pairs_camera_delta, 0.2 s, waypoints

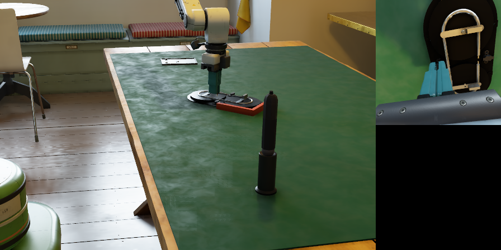R 85 -115 1860, -2 94 35, 55 -28 79, 5. Base. Camera 578, 0 -94 -34

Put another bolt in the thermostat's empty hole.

position x=-4 y=+8 z=+6 grip=-1
